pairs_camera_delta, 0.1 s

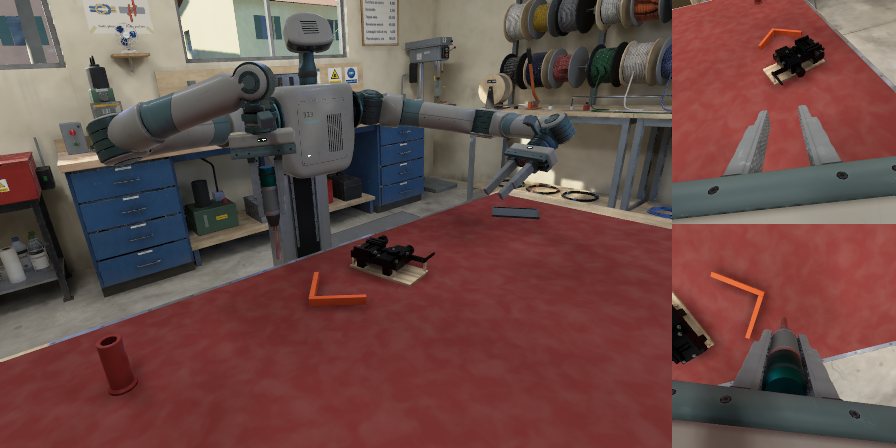R -138 -32 834, 7 93 36, -98 13 -13, 34. L 436 -89 1054, -72 68 -11, -41 -29 86, 40. Base. Camera 481, -7 -94 -35

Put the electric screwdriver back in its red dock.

R: position x=-45 y=+13 z=-43 rotation rx=+0.6 ry=+5.5 rz=+2.3 grip=-34 | L: position x=+0 y=+0 z=+0 rotation rx=-0.1 ry=-0.1 rz=+0.0
